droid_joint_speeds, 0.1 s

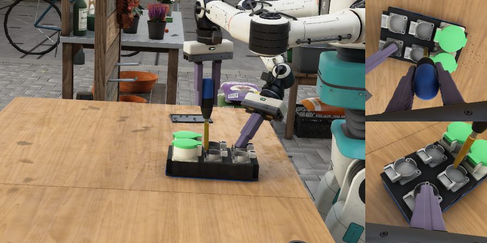R joints 83 6 -128 118 10 -54 -82, 349 117 827, 42 57 -71, 80 -60 0, 0. L joints 83 38 -81 101 89 -94 1, 453 143 958, -3 -6 -100, 88 47 -5, 36. Torso joints 389. Base. Camera 337 1789 1363, 10 -96 -27, -99 -12 6

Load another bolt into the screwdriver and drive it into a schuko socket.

[0.00, 0.00, 0.00, 0.01, 0.00, -0.01, 0.00, 1.00, 0.00, 0.07, -0.01, 0.23, -0.11, 0.05, 0.10, 0.79, 0.000, 0.000, 0.000, 0.00]
